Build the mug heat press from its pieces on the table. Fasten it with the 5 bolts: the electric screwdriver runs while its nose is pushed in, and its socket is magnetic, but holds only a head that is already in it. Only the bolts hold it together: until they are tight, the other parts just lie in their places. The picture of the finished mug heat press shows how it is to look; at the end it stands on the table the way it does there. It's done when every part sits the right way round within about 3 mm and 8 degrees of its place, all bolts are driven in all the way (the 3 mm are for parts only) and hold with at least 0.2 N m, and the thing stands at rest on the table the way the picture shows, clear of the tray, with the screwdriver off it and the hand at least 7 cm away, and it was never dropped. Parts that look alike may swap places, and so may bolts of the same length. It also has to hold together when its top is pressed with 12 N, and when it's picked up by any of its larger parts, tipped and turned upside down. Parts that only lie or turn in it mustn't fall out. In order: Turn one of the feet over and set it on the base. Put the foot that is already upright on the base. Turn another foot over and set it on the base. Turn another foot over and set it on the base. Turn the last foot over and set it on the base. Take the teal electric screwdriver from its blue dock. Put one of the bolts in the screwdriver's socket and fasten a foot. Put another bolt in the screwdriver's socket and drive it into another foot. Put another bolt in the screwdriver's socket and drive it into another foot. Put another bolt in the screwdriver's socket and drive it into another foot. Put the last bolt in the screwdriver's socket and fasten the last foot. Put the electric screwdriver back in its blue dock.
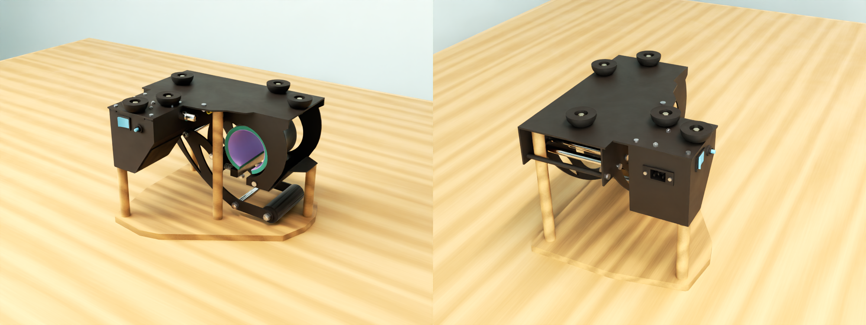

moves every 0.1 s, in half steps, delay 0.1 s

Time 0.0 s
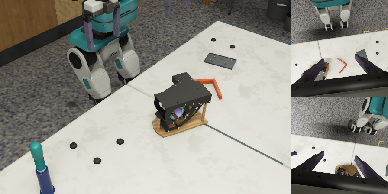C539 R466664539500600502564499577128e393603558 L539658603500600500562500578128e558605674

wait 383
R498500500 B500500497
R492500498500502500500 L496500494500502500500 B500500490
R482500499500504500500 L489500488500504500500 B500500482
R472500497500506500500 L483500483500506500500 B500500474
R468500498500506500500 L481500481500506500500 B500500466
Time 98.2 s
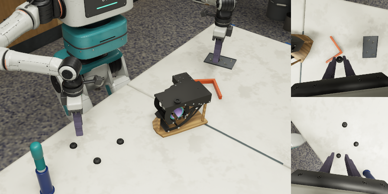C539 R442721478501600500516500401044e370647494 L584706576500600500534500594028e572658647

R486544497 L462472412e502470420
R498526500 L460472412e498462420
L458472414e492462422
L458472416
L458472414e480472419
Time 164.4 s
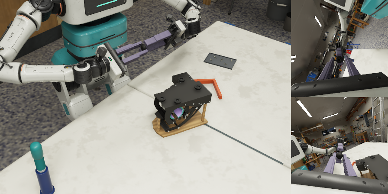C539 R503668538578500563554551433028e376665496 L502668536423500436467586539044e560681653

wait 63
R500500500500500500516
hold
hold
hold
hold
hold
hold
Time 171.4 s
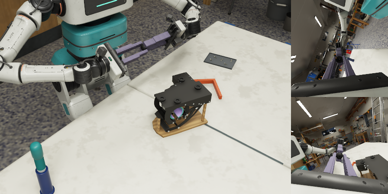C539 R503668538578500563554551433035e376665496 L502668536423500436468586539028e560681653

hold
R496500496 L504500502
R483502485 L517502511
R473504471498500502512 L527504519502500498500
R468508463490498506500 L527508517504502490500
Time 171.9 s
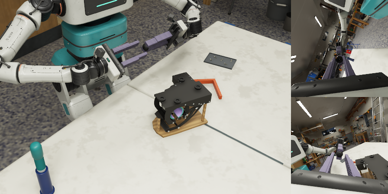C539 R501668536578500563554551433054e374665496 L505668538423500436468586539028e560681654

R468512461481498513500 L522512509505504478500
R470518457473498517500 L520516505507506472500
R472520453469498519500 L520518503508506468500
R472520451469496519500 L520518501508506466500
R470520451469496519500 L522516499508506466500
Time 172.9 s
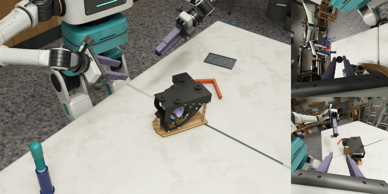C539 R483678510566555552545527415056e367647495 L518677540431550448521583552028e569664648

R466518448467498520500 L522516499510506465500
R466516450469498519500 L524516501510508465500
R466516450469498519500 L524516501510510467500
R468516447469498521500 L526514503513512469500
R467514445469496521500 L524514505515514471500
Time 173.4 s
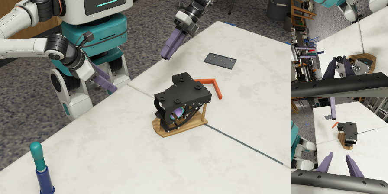C539 R473682496552579533544508410056e368643495 L524681541447574458550567556028e571657639

R467514445469496519500 L524514503515514471500
R467514445469498519500 L524514503515514471500
R466514448473496523500 L524514505517516471500
R464514448477492527500 L526514503517516471500
R462514448477492529500 L526514503515514471500
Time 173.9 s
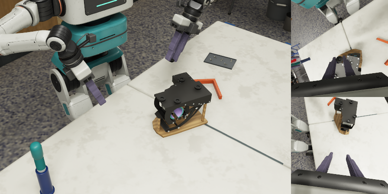C539 R464686481533594511548493412056e371640493 L531684542465591477573542555028e571651626

R460512450477492531500 L524514503515514471500
R462510450479492531500 L524512505515514471500
R464512448479492529500 L526510505515514473500e490472464
R463510446477492529500 L526510503515514473500e491462468
R464508448477492529500 L524510503513512475500e491462472
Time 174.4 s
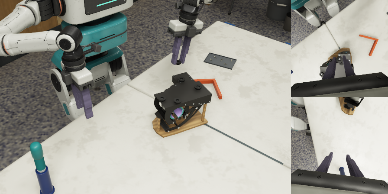C539 R453689466506600493557491418056e379638490 L539688542489599494587513548028e569644615

R464510448479492529500e524498493 L516518503509510484500
R464510448479490529500 L510524502506506492500e498500492
R464508448477490531500 L506516500
R462504448477492529500e518492497
R464504448477492529500 Le500498502
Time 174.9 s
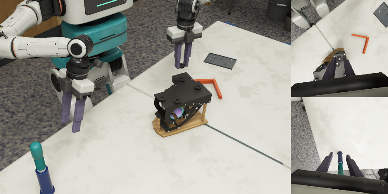C539 R442691451480594473566493425056e385637488 L542691543499600501591500543028e568640611

R463504446477492529500
R466504448479492529500
R466506450479492529500
R468508449479492527500
R468512453483492523500
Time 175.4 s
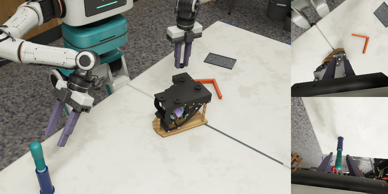C539 R432692436459578453573497432056e389637487 L542691543499600500591500543028e568640611

R472520463491496512500
R481522473496500504500
R489514484
hold
hold
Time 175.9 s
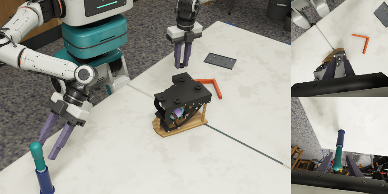C539 R427696429453571448574500433056e389639487 L542691543499600500591500543028e568640611

hold
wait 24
L500504500
L498518502
L498530502
L500532500
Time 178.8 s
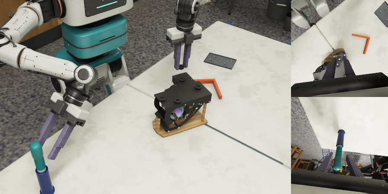C539 R427696429454571448575499433056e389639487 L542694543499600501591500542028e568641611

L500528500
L500520500
L500512500
L500508498
L500508498
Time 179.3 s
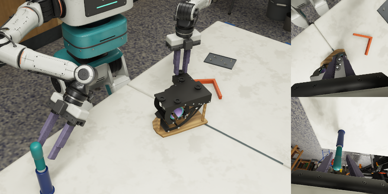C539 R427696429454571448575499433056e389639487 L542700543499600500591500543028e568644612

L500508500
L500506500
hold
L500500500500500500509
hold
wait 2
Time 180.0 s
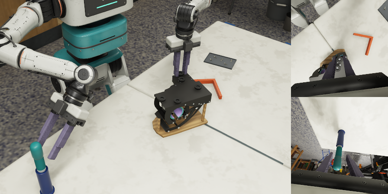C539 R427696429454571448575499433056e389639487 L542701543499600500591501543028e568645612

hold
hold
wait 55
L500486500
L500470502500500500472
L513476519500506500500
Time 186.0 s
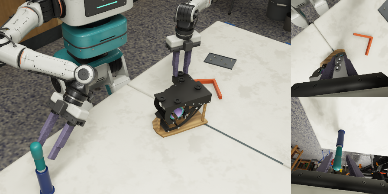C539 R427696429454571448575499433056e389639487 L542700543499600500591500543037e568644612

L532498545500518500500
L545518564498526500500
L552528574498528500500
L554530578500528500500e516506591
Re500500500 L552530578502528500500
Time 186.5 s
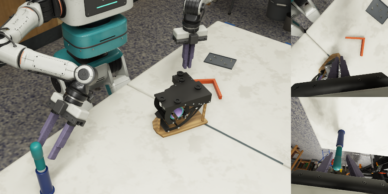C539 R427696429454571448575499433056e389639487 L551700555499600499596501527008e572645627

R500500500 L554530576502528500500
L556532575500528500500
L556536577500530500500
L556532577500530500500
L558530577500528500500
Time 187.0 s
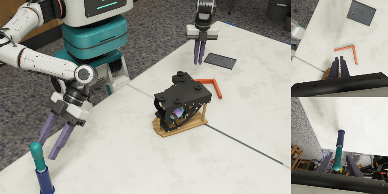C539 R427697429454571448575499433056e389639487 L566709576499600499600501499008e573647652

L556530575500528500500
L556532575500530498500
L558532575500530498500
L558530577500528500500
L558530579500528500500
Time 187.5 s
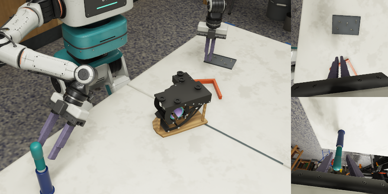C539 R427697429454571448575499433056e389639487 L581718597499600499596501472008e567646672

L556532579500530498500
L554530578500530498500
L554528576500528500500
L553530572500528500500
L538534552500520498500
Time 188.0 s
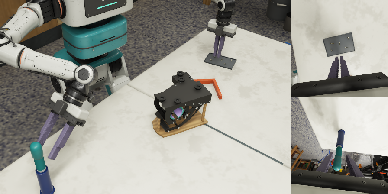C539 R427697429454571448575499433056e389639487 L596726618498600499585501447008e560644684

L517538523500510498500
L504530506
L502514500
hold
hold
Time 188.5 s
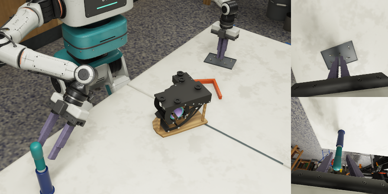C539 R427697429454571448575499433056e389639487 L602734625499600499579501439008e560644685

hold
hold
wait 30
R498504498 L500502500
R490514494 L506514502
R481526489 L510524506
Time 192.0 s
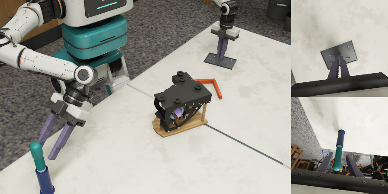C539 R427697429454571447575499433056e389639487 L602735625499600499579500439008e560644685

R475536481 L506524504
R473538477 L502518502
R479532479 L500510502
R485522485
R494510492
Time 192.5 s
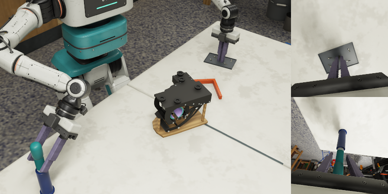C539 R421706424453571448574500433056e386642488 L603739626499600499579500439008e561645684

hold
R500500500
R500500500500498500460 L500502500500500500492
R500500500500498500460
R500500500500500500460
R502500500500500500460
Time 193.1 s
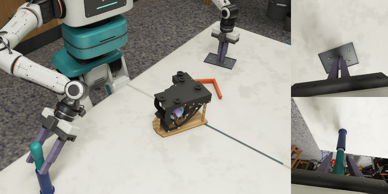C539 R420707423454571447575500434046e385643488 L603739626499600499579500439007e561645684

R500500500500500500471
hold
hold
hold
hold
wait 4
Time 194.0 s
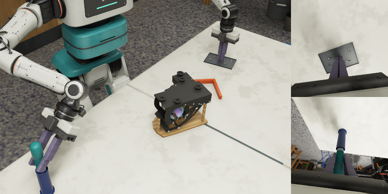C539 R420707423454571447575499434029e385643488 L603739626499600499579500439002e561645684

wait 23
R500494502 L500496500
R498476502 L500480498
R498454502 L502466492500496502500
R500436502 L499466484498486508500
R504432502 L497476474499476514500
R502430500 L497480468497470516500e517500475
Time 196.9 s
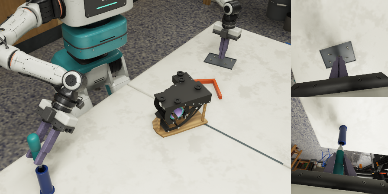C539 R420697423454572447575499434029e383640489 L603733623495600498583503445002e561645683

R500430500 L494480466497468516500
R500430500 L494480464497468516500
R504432502 L496480462497468516500
R515436511500498502500 L496480462497468516500
R531444525502490500500 L494480464497468516500
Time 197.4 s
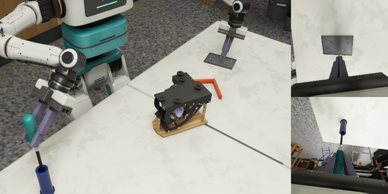C539 R421678423454572447575499434029e383633489 L602727614481598492595516472002e565646676

R554460542504480500500 L494480464497468516500
R571476557506474498500 L496480464497468516500
R579484564508470498500e518476499 L496480464497468516500
R583486566508470498500e524456503 L496480464497468516500
R585484570508470498500e530444507 L496478464497468516500
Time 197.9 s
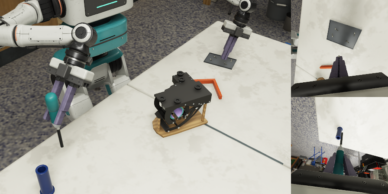C539 R438670437468575442588501452029e386628489 L600722604470593481595531501002e567647671

R585480572510470498500e535440512 L496478464497468518500
R583478570510472498500e537448510 L496478464501470520500e509500478
R581480568508472498500 L494480464503472522500
R583482566508470498500 L496480464505474522500
R583484566508470498500 L496482464507474524500
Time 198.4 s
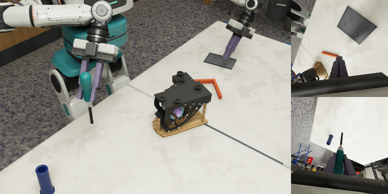C539 R461665456485580441598502478029e396615491 L599716594460587472583548528002e570648664

R583482568508470498500 L496478462507474524500
R581482568508470498500e545478510 L496478464507474524500
R581482570508470498500 L494476464507474524500
R581482572508470498500 L494476464507474526500
R581486570506470496500 L494478464507476526500
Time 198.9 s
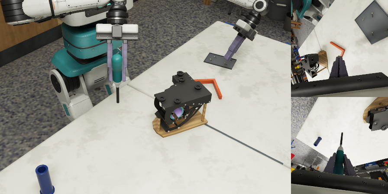C539 R484660475503584446600501507029e409610493 L598710585448579466561562550002e572649653

R579490566502470496500 L494478464507476524500
R579492566498470496500 L492480464507474524500
R579492568496470494500 L490482466507474524500
R581496568494470494500 L489484469507474524500
R579500568494470494500e553490524 L487484469507474526500
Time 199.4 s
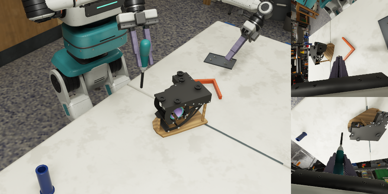C539 R506658493521583449594498535029e423607497 L596705575440568458531568566002e573651645

R581500572494470494500 L483486469507476526500
R584498574494470494500 L481488471509480528500
R583498572494470494500 L479488473513484529500
R583496570494470494500 L477488473515486529500
R583496572494470494500 L473490475515486529500
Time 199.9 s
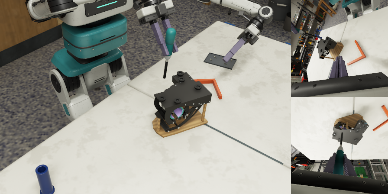C539 R530658513539579452580497560029e439606504 L590701567433556452499564577002e573653640

R584496574494470494500 L471492477515486529500
R582498574494468494500 L469492479513488531500
R581498572494470494500 L467494478513488531500
R579498570494470494500 L467494478515486529500e498508502
R573498565496472494500 L467496480515486529500
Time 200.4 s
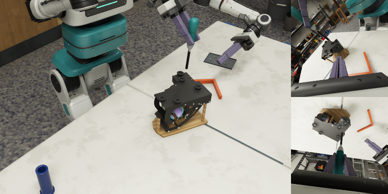C539 R553658533554574461560498580029e454608515 L582699561425543450472548583002e572656636

R556496551496478494500 L467496480513486531500
R540496534498486496500 L467498478513486531500e494532510
R519496517 L467496478515488529500e493538512
R504498504500498498500 L467494478515488529500e491538514
R498496498 L469494475515486531500e489536517
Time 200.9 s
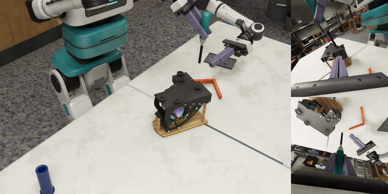C539 R565658544561572468548499588029e462611523 L572698555421529446451524584002e571663639

L469496477513486531500e487536517
R500498500 L469496479513486529500e485534519
L469496477511488524500
L465498476507494514500e488526511
L469500477
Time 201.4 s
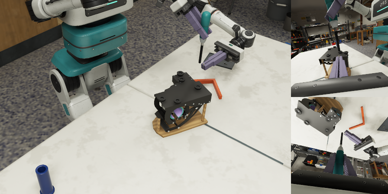C539 R564658543562572468547499588029e461610522 L563697548422516439438500579002e567671643

L481500487
hold
hold
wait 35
R500500500
R502504498
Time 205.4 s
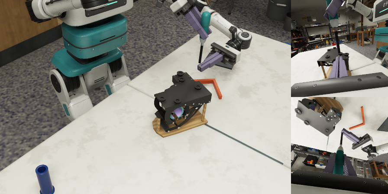C539 R564658543562572468547499588029e461610522 L560697546422515439438499579002e566674644

R504508496
R504506496 L500498500
R502504498
R500504500
R498506500
